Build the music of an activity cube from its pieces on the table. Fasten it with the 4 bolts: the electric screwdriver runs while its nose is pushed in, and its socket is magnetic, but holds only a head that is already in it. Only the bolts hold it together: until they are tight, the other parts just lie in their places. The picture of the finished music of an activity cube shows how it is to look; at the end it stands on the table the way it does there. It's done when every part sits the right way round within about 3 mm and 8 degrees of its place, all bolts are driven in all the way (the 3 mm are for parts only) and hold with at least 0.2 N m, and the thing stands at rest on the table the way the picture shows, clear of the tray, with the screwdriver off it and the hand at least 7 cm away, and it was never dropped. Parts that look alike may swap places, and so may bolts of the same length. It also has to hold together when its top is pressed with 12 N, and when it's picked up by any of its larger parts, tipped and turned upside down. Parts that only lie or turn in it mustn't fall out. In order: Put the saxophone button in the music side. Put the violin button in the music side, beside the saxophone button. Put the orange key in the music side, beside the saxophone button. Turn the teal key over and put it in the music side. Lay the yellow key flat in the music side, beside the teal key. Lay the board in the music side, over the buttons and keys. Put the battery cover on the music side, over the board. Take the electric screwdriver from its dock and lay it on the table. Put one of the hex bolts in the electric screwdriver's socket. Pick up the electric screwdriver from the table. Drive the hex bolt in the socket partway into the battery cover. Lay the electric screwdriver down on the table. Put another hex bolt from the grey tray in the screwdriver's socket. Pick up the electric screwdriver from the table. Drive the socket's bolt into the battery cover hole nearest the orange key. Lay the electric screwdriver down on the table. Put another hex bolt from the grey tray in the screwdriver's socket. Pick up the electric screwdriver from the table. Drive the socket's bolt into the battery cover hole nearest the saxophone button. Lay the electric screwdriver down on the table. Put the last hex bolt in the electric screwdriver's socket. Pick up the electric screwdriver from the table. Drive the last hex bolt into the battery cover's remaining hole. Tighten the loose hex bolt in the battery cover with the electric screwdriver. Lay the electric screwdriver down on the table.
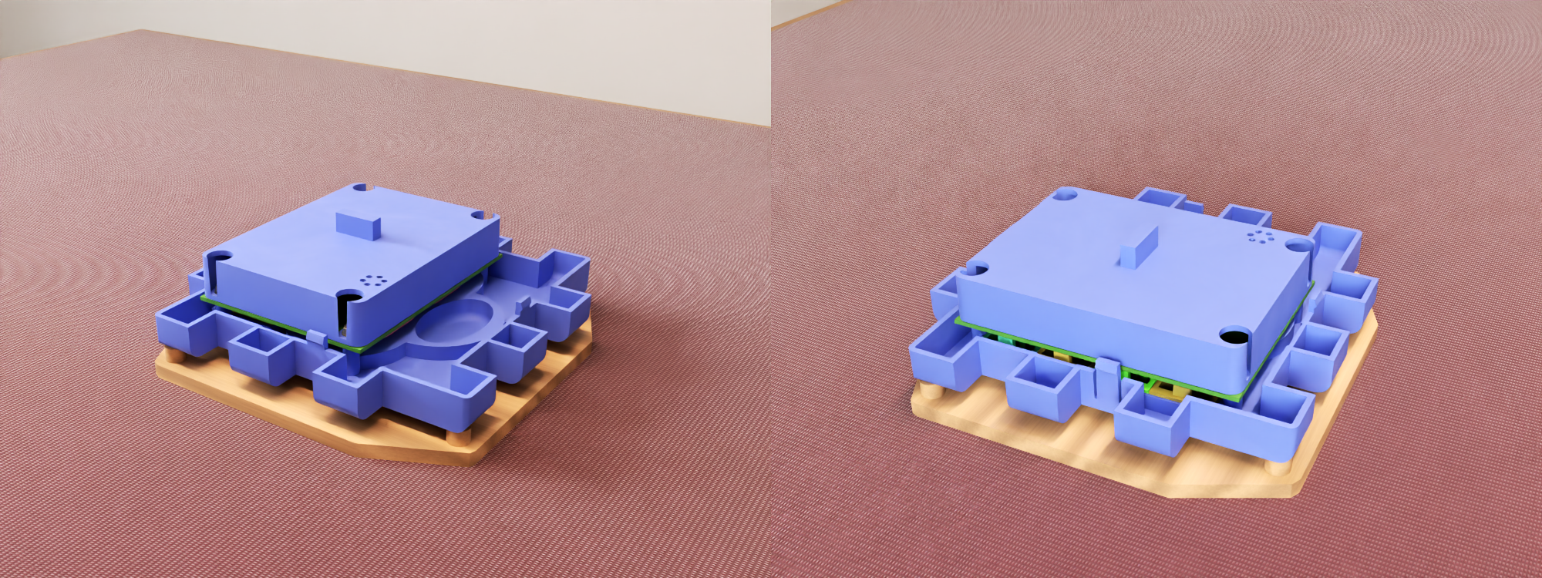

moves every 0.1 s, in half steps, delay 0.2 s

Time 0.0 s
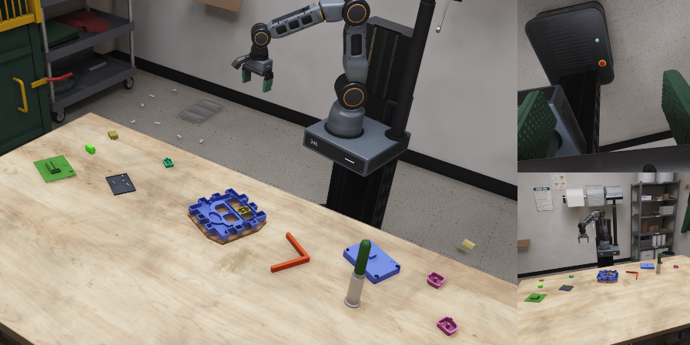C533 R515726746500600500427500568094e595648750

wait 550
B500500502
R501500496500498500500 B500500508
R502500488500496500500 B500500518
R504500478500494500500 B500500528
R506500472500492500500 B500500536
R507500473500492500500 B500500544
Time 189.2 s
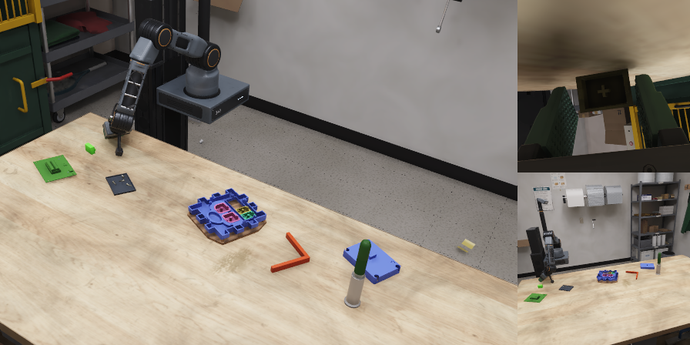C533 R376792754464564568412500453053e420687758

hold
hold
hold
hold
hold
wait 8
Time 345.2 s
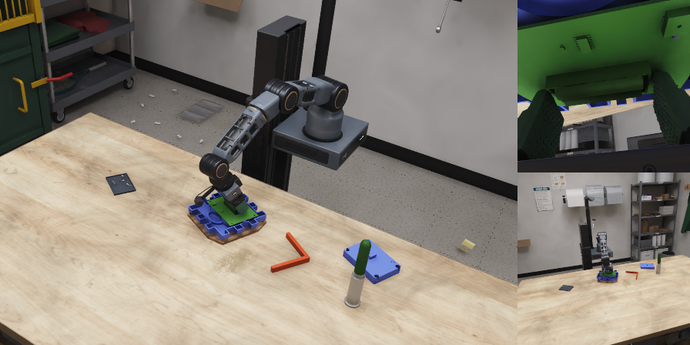C533 R504784639539588526443500582080e534704684

R500472500
R506466496497494501500
R516464491494488500460
R532466482490474499460
R545472474486460497460
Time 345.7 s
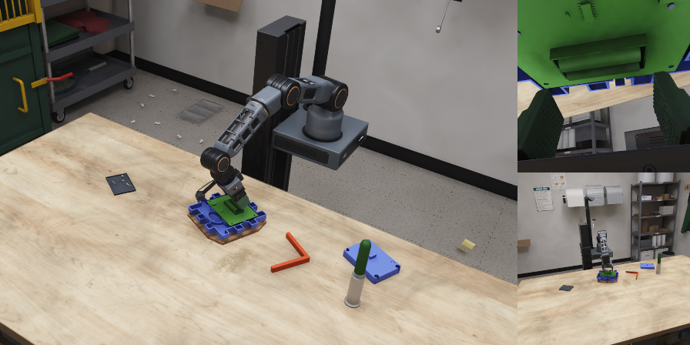C533 R505778638538589526441501581080e535700684

R558480468482450496500
R565486461479444495460
R567494460479440495460
R570498459480438495465
R570500459481438493500
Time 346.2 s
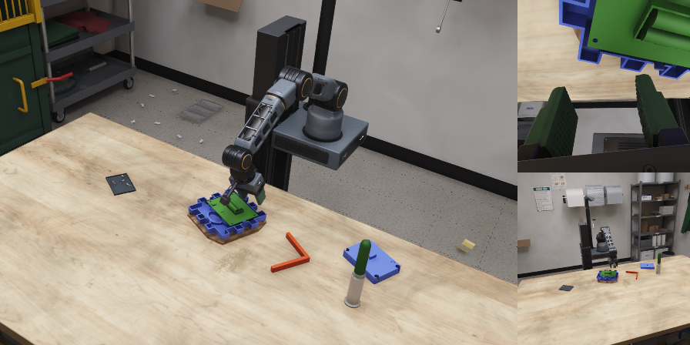C533 R519772630530592526413515548049e544691682

R570500459481438493500
R570500459481438493500
R570500459482438496500
R570500459482438496500
R570500457483438494500
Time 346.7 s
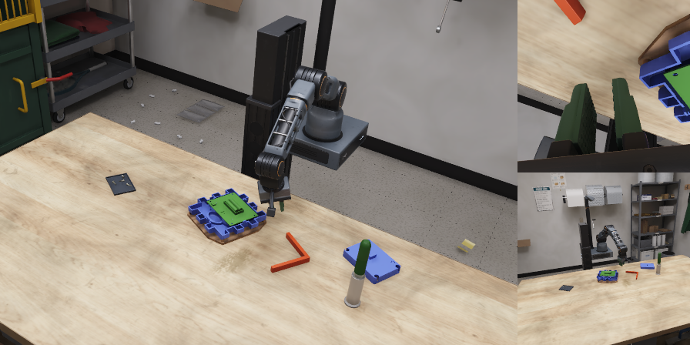C533 R538772619519595524403523488018e556688678

R570500457485438495500
R572500458487436495500
R572500458487436495500
R570500457485436495500
R570502457487436495500
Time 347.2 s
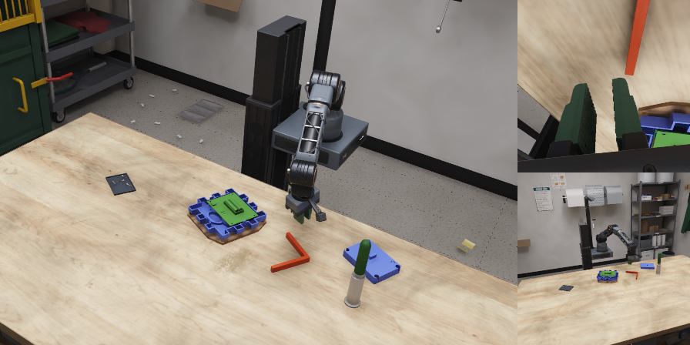C533 R557772607510598519429521433018e567689674

R570502457486436497500
R572502458486436497500
R572500458488436498500
R570500457488436498500
R568504458488436498500
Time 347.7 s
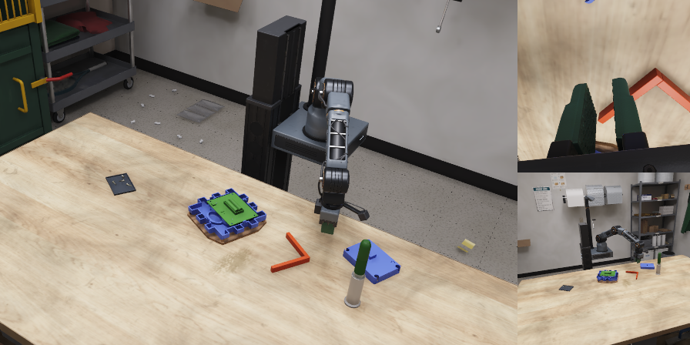C533 R577772596504599511481512403018e578693670

R565514461490440499500
R564526463492444499500
R556536469492450499500
R545542476492458499500
R532538482494470500500
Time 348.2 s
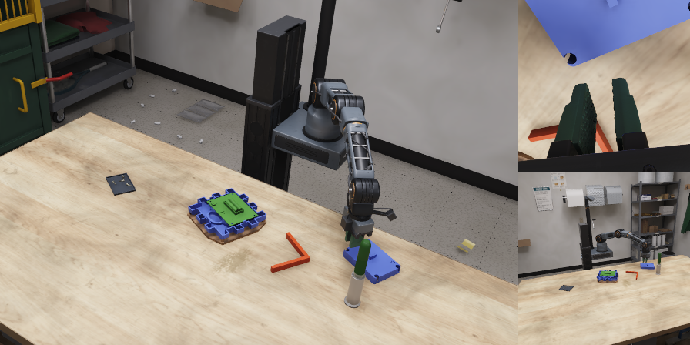C533 R595776585501600504537503407018e588704666

R520528486496482501500
R509514493498492499500
hold
hold
hold
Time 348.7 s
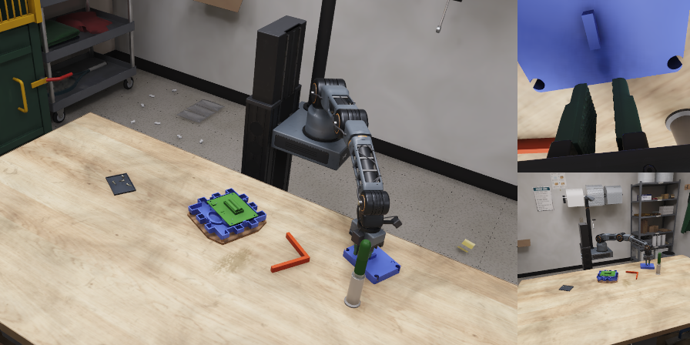C533 R601784581500600500555500417018e592715664

hold
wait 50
R505500504
R512500508
R521502514
R531504521499500502500
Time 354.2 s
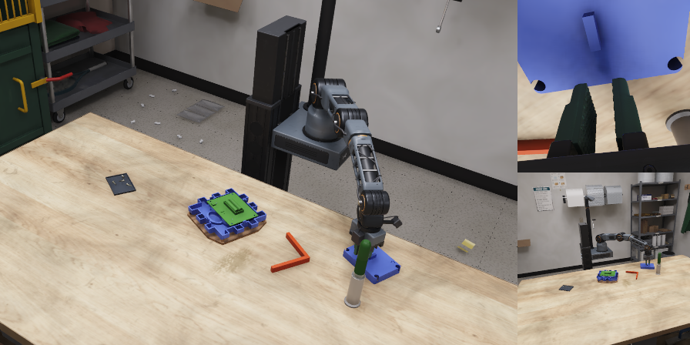C533 R601783582501600500555500416018e592714664

R536506523
R534508523
R526514518502500501500
R515518512
R507522505
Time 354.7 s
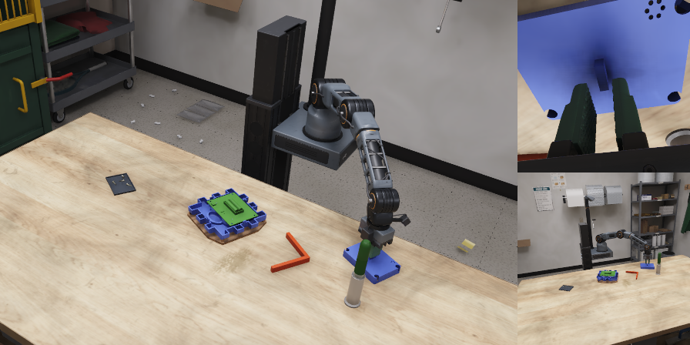C533 R609785587500600500555500416018e596707666

R502520501
R500514500
R500510500
hold
R500502500
